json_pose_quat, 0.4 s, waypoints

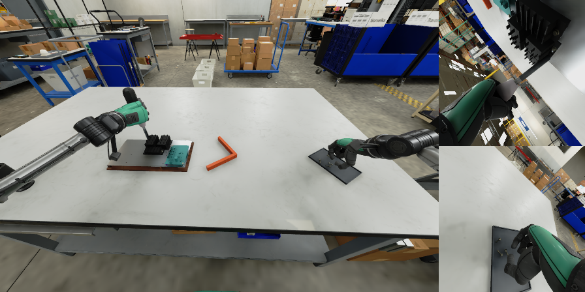R 565 -412 16, 1 0 -100, 100 2 1, 5, tips 17 32 107, 18 61 108, 6 43 74, -10 40 66, -22 39 59. L 706 347 145, 85 51 -14, -49 86 16, 0, tips 16 -63 116, 22 -47 118, 4 -31 115, -10 -36 73, -23 -36 70. Base. Head 2 29. Camera 198 2 436, 73 2 -68, 3 -100 -1
{"right": {"position": [0.565, -0.412, 0.016], "rotation": [0.005, 0.698, 0.716, 0.004], "gripper": 0.005, "thumb": [0.017, 0.032, 0.107], "index": [0.018, 0.061, 0.108], "middle": [0.006, 0.043, 0.074], "ring": [-0.010, 0.040, 0.066], "little": [-0.022, 0.039, 0.059]}, "left": {"position": [0.706, 0.347, 0.145], "rotation": [0.616, -0.142, 0.742, 0.223], "gripper": 0.000, "thumb": [0.016, -0.063, 0.116], "index": [0.022, -0.047, 0.118], "middle": [0.004, -0.031, 0.115], "ring": [-0.010, -0.036, 0.073], "little": [-0.023, -0.036, 0.070]}, "base": [0.000, 0.000, 0.000], "head": [0.027, 0.505]}

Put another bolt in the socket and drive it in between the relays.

{"right": {"position": [0.565, -0.410, 0.002], "rotation": [0.005, 0.701, 0.713, 0.004], "index": [0.018, 0.060, 0.108], "ring": [-0.010, 0.041, 0.066], "little": [-0.021, 0.040, 0.059]}, "left": {"position": [0.706, 0.347, 0.175], "rotation": [0.616, -0.139, 0.742, 0.227], "gripper": 0.001, "thumb": [0.024, -0.073, 0.110], "index": [0.019, -0.036, 0.112], "ring": [-0.010, -0.040, 0.066], "little": [-0.021, -0.039, 0.059]}, "base": [0.000, -0.001, 0.000]}
